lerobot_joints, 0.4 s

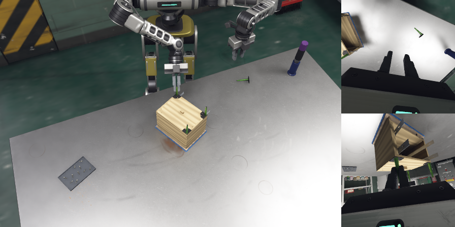R joints 115 1 -125 107 -126 66 -60, 491 23 939, 74 1 -67, -2 100 -1, 8. L joints 113 65 -93 106 104 -104 68, 400 311 1057, 0 1 -100, -44 90 1, 30. Torso joints 381. Base. Camera 1468 -22 2148, -57 1 -82, 3 100 -1
{"right_j1.pos": 115.3, "right_j2.pos": 0.9, "right_j3.pos": -125.1, "right_j4.pos": 107.3, "right_j5.pos": -125.5, "right_j6.pos": 65.7, "right_j7.pos": -59.8, "right_grip.pos": 7, "left_j1.pos": 112.7, "left_j2.pos": 65.1, "left_j3.pos": -92.7, "left_j4.pos": 106.2, "left_j5.pos": 104.3, "left_j6.pos": -104.5, "left_j7.pos": 68.4, "left_grip.pos": 27, "t1.pos": 380.7, "forward.pos": 0.0, "left.pos": 0.0, "turn_left.pos": 0.0}

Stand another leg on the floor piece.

{"right_j1.pos": 115.3, "right_j2.pos": 1.1, "right_j3.pos": -125.0, "right_j4.pos": 107.1, "right_j5.pos": -125.0, "right_j6.pos": 65.3, "right_j7.pos": -60.3, "right_grip.pos": 26, "left_j1.pos": 112.7, "left_j2.pos": 65.1, "left_j3.pos": -92.7, "left_j4.pos": 106.1, "left_j5.pos": 104.4, "left_j6.pos": -104.5, "left_j7.pos": 68.4, "left_grip.pos": 27, "t1.pos": 380.6, "forward.pos": -0.2, "left.pos": 0.0, "turn_left.pos": 0.0}
